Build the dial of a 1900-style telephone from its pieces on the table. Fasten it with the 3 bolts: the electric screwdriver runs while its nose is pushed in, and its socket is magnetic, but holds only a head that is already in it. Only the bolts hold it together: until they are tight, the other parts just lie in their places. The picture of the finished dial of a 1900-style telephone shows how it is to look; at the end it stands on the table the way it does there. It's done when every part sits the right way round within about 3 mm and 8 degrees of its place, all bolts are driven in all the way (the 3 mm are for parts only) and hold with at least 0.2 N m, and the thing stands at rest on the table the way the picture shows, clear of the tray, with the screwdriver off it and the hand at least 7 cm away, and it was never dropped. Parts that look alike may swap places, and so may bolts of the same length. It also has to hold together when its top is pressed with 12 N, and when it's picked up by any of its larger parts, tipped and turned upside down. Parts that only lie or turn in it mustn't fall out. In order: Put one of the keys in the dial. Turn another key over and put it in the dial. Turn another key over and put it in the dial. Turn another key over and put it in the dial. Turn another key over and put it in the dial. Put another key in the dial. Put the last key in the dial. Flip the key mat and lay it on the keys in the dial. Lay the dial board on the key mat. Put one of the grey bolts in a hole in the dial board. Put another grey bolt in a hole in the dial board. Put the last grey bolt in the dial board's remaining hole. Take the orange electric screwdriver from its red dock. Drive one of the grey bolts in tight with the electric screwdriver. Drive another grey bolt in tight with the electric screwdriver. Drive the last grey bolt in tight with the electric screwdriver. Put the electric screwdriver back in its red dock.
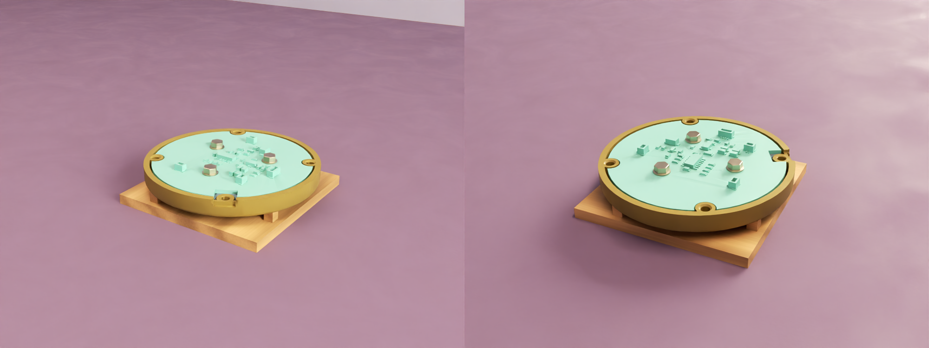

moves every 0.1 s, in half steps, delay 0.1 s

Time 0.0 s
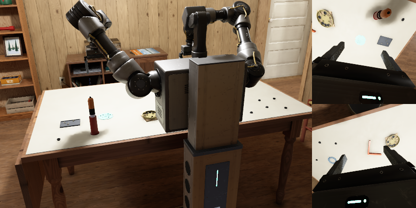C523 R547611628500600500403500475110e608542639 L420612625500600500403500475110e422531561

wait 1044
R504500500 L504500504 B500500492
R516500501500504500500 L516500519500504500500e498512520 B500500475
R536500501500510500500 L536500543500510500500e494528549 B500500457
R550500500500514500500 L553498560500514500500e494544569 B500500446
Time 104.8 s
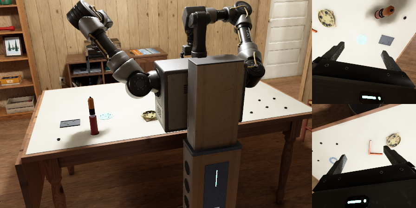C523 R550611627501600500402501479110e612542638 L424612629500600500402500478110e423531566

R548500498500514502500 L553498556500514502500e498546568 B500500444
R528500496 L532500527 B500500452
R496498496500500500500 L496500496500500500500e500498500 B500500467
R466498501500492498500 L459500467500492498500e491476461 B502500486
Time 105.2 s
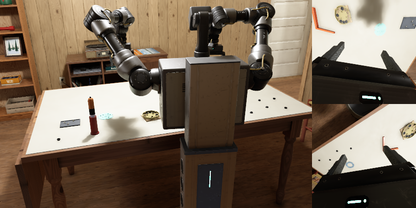C523 R574612625499600500400499502110e636542625 L451612656499600500400499502110e431539596

R451498508500486498500 L438500453500486498500e479470440 B511500498
R453500510500486498500 L440502455500486498500e477476440 B526500502
R469502515 L462504477500492500500e486480457 B538500501
R489506517498496500500 L486506499 B540500500
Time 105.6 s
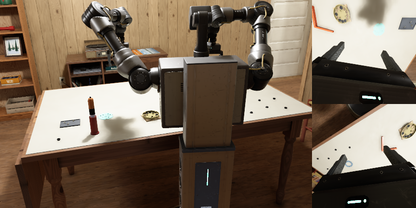C523 R567611631501600501400501497110e629541634 L443611656501600501400501497110e429533598

R501504510 L498500502e517478487 B533500500
L501496492500498500500 B518500500
R497494486 L497492482e498500496 B504500506
R489494483502496500500 L485492469502496500500 B499500519
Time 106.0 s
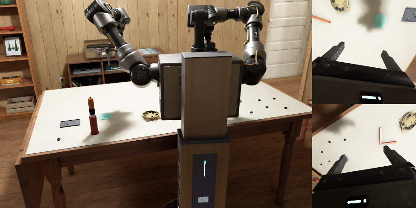C523 R567612647500600499400500496110e628541643 L442613670500600499400500496110e430531605

R471494492502492500500 L467494461502492500500 B499500535
R458502507500488500500 L450502458500488500500e470500454 B500500548
R453504512500488500500 L448508456500488500500 B500500559
R458500503500488500500 L458502449500488500500 B500500566
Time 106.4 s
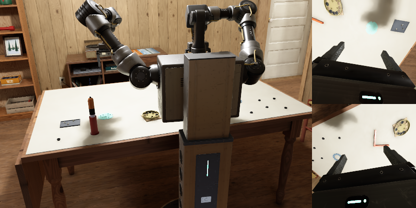C523 R554611646500600500402500482110e615541650 L427611652500600500402500482110e421532589

R467496493502490500500 L472496448500490500500 B500500571
R479498492500492500500 L483494459500492500500 B500500573
R490500497 L492500481 B500500569
R500502504500500500500 L500502504 B500500561
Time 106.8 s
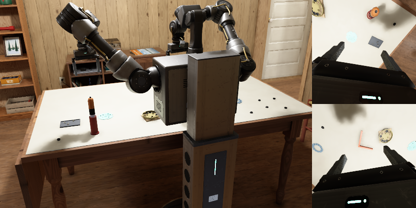C523 R527611644501600500410501456110e586541660 L403611615500600500410500455110e413533553

R515500507500504502500 L508500525498504500500 B500500550
R527500510500508502500 L515496541500508500500 B500500537
R537500513500512502500 L523498554500512500500 B500500523
R541500515500512500500 L526498566500512502500 B500500509
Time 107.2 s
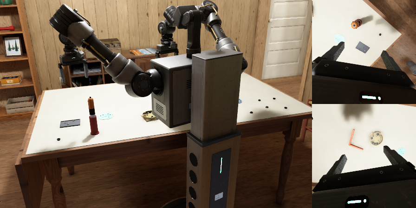C523 R514611640500600500417500444110e570541667 L395612595501600500417501444110e415532535

R544500516500512500500 L524500570498512500500
R535500513500510500500 L521500558500510500500
R523500506500508500500 L513500535500508500500
R510500499 L505500516
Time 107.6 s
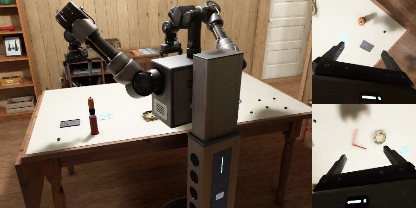C523 R520611643500600500414500449110e576542669 L399612605500600499414500449110e417531544

hold
R500500500 L500500500
hold
hold
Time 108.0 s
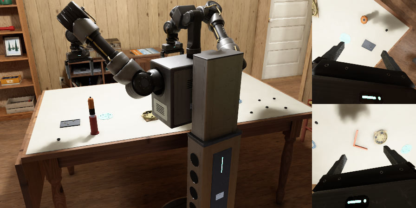C523 R521611643500600500413500451110e577542670 L400612607500600500413500451110e418531546

hold
hold
hold
hold
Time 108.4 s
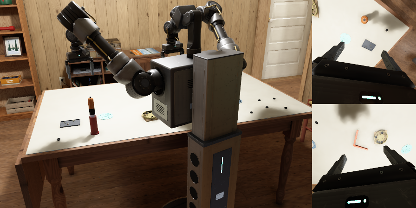C523 R522611643500600500413500451110e577542670 L400612607500600500413500451110e418531546

hold
hold
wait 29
R500502500 Le494494500
L500502500
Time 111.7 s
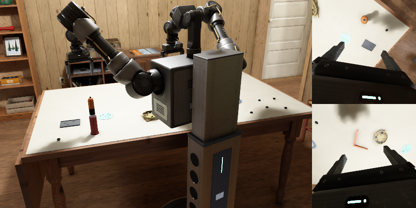C523 R521611643500600500413500451110e577542670 L400612607500600500413500451110e418531546

Re495488510 Le488486501
hold
Re493484513 Le484480501
Re491488515 Le482482501
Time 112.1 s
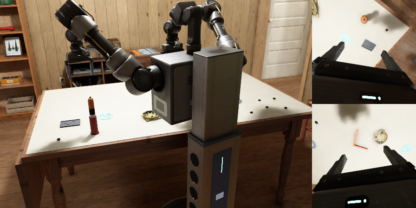C523 R521612643500600500413500451110e576540671 L400612607500600500413500451110e416529546

Re487482517 Le480476504
Re487486517 Le480478504
Re487484515 Le480478506
Re487484515 Le480476506
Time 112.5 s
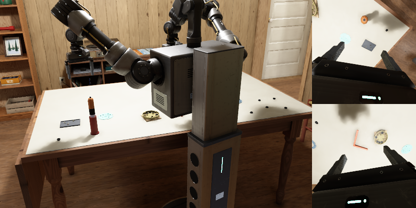C523 R521612643500600500413500451110e574537674 L400612607500600500413500451110e412525547

Re487484515 Le481476508
Re485484515 Le483476507
Re485484513 Le483476507
Re485484513 Le483476509
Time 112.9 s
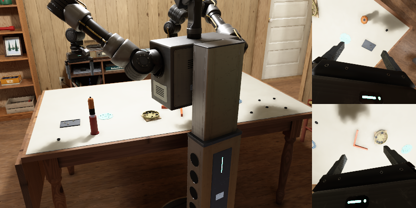C523 R521612643500600500413500451110e571534677 L400612607500600500413500451110e409520548

Re487486513 Le483476509
Re487486511 Le485476509
Re487488511 Le485478509
Le487480511
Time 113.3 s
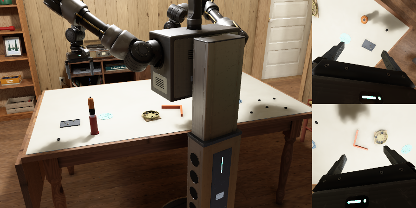C523 R521612643500600500413500451110e568531680 L400612607500600500413500451110e406515551

Le489480509
Le489482509
L502498500
R502498500e492492505 Le493486509
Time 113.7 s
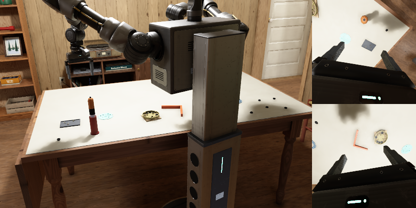C523 R521612643500600500413500451110e566529682 L400612607500600500413500451110e403511553

hold
R500496500 L500496500e493486507
hold
hold
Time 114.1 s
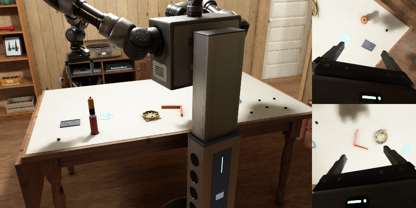C523 R522612643500600500413500451110e565528682 L400612607500600500413500451110e402509554

hold
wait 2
L500498500
hold
hold
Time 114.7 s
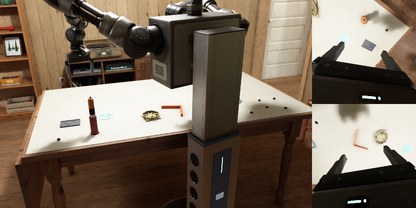C523 R522612643500600500413500451110e564527682 L400612607500600500413500451110e402509554

hold
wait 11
L496498498
L483492489502498502500
L462486479502496506500
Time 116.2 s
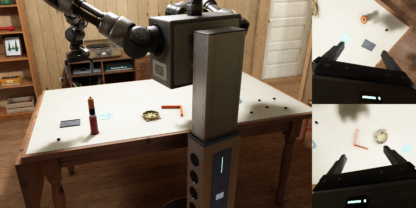C523 R522612643500600500413500451110e564527682 L399611607500600500413500450110e401508553

L443478465505492508500e498488454
L425474448505490510500
L412470431507488509500e497488420
L403470416507486509500
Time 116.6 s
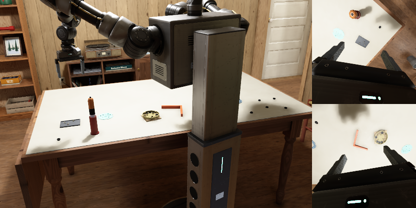C523 R522612643500600500413500451110e565527682 L387607599495600503416497446110e401507545

L401474402509484509500e498498400
L404484388509484509500
L414498379509484507500e501520390
L427516374506486503500
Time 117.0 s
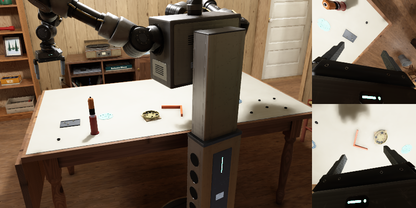C523 R522612643500600500413500451110e564527682 L368603579489599508422496437110e400507525

L442530378506488500500
L458548387506492498500
L474564400506496496500
L489576415505498494500
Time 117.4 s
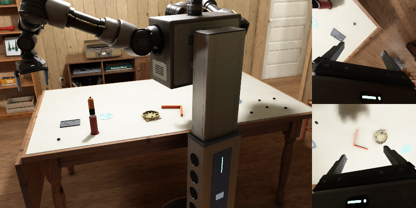C523 R521611643500600500413500451110e565527682 L357610556489599513427500432110e400516504

L502582434505502492500e497576444
L510584453505506490500e494580456
L516582473505508490500e494578470
L519576484503508492500e495568482
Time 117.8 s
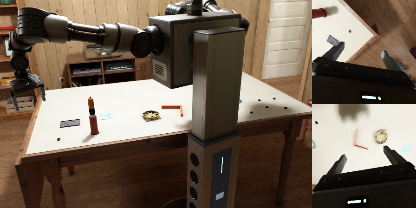C523 R522611643500600500413500451110e565527682 L357626544496598517426508434110e400531492

L522566494501510494500e493560489
L518550500501510494500
L514538505502508496500e494534500
L512528503502504496500
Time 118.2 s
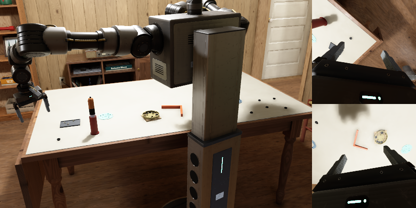C523 R521611643500600500413500451110e564527683 L361638543502598519422513439110e398543489

L506512503
hold
hold
hold
hold
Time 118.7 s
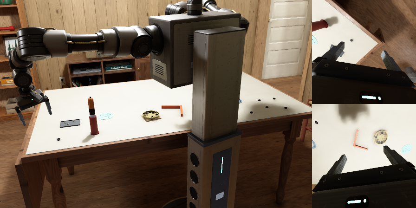C523 R522611643500600500413500451110e564527682 L362641543503598520421515440110e398546489

hold
L500500500
L502504500500502500500
L506512503500504500500
L511524507502508498500e496528502
L517538513502510496500
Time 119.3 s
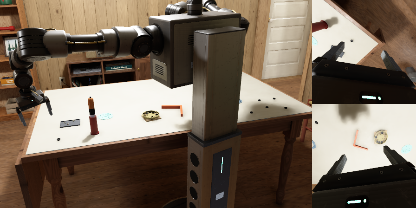C523 R522611643500600500413500451110e564527682 L363643544504598520420515441110e398546489

L520548520503514494500
L528560526501518494500
L531564540501524494500
L536564551502530496500
